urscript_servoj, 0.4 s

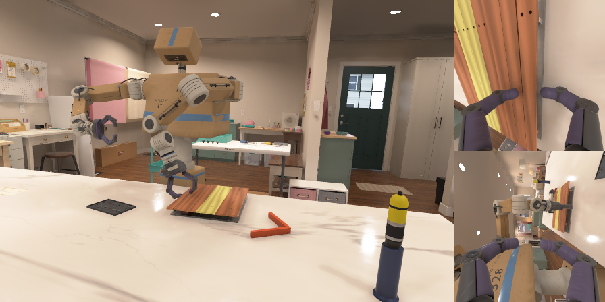R joints 78 67 -120 113 16 46 -119, 311 -147 260, 0 100 0, 0 0 -100, 31, tips 0 -24 130, 0 23 130. L joints 91 -3 -132 86 -74 7 -79, 332 229 31, -9 43 -90, 20 -87 -44, 32, tips 0 25 130, 0 -24 130. Torso joints 504. Base. Camera 1213 776 378, -91 -39 -16, -40 91 4
servoj([1.3582, 1.1757, -2.0921, 1.9639, 0.2811, 0.8092, -2.0854]) # right
rq_move(193) # right
set_thumb([0.000, -0.024, 0.130]) # right
set_index([0.000, 0.023, 0.130]) # right
servoj([1.5889, -0.0503, -2.3045, 1.5090, -1.2887, 0.1237, -1.3827]) # left
rq_move(190) # left
set_thumb([0.000, 0.025, 0.130]) # left
set_index([0.000, -0.024, 0.130]) # left
set_torso([0.504])
set_base([0.000, 0.000, 0.0000])

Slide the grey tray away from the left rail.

set_thumb([0.000, -0.024, 0.131]) # right
set_index([0.000, 0.024, 0.130]) # right
servoj([1.5987, -0.0402, -2.3009, 1.5250, -1.2916, 0.1229, -1.3805]) # left
set_index([0.000, -0.025, 0.130]) # left
